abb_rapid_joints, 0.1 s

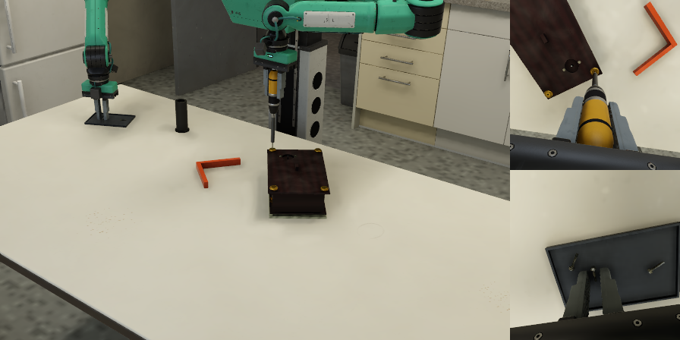R joints 69 64 -108 102 -110 56 -161, 478 -397 15, 0 0 -100, -44 90 0, 14. L joints 75 67 -81 125 83 -89 58, 459 304 254, 1 0 -100, 0 -100 0, 30. Torso joints 711. Base. Camera 1821 1258 860, -71 -53 -45, -60 80 1
T_ROB_R: MoveAbsJ [69.1,63.9,-108.4,101.8,-109.7,56.2,-160.7], vmax, fine, tool0;
T_ROB_R: g_MoveTo 13.9;
T_ROB_L: MoveAbsJ [75.4,66.6,-81.1,125.2,82.5,-89.5,58.3], vmax, fine, tool0;
T_ROB_L: g_MoveTo 29.6;
Set_torso [710.6];
Set_base [0.0,0.0,0.0];

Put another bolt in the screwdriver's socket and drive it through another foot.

T_ROB_R: MoveAbsJ [69.0,63.7,-108.4,101.6,-109.5,56.2,-160.9], vmax, fine, tool0;
T_ROB_L: MoveAbsJ [75.1,66.6,-81.2,125.2,82.2,-89.3,58.3], vmax, fine, tool0;
T_ROB_L: g_MoveTo 20.0;
Set_base [0.0,-0.1,0.0];
